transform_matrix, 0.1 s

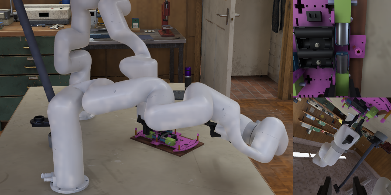R 549 -199 171, -71 70 12, -62 -54 -57, 34. L 348 13 55, 1 -1 -100, -73 -68 0, 18. Camera 208 -1636 709, 8 95 -30, 100 -8 0
right matrix: 0.330 -0.623 -0.709 0.549 0.474 -0.540 0.696 -0.199 -0.816 -0.566 0.117 0.171; gripper: 0.034
left matrix: 0.682 -0.732 0.005 0.348 -0.732 -0.682 -0.009 0.013 0.010 0.002 -1.000 0.055; gripper: 0.018

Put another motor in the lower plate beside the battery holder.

right matrix: 0.332 -0.624 -0.708 0.549 0.474 -0.539 0.697 -0.199 -0.816 -0.566 0.117 0.171
left matrix: 0.682 -0.732 0.004 0.348 -0.732 -0.682 -0.008 0.013 0.009 0.003 -1.000 0.055; gripper: 0.028
